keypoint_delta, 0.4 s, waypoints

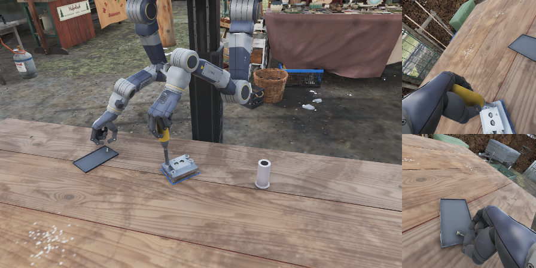R -407 631 937, 7 97 -25, -96 0 -26, 4, tips 18 33 106, 18 61 108, 6 44 74, -10 40 66, -21 39 59. L -141 481 783, 4 100 2, 70 -5 71, 27, tips 24 -24 124, 22 -68 125, 6 -65 124, -11 -43 56, -22 -42 51. Base. Camera 662, -2 54 84, 100 4 0

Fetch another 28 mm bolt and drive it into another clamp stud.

R500500500504501501495501499t500500500i500500500m500500500r500500499l500500500 L499504500490501491509500513t491470489i499516495m500510496r500500500l501501501 B500500500
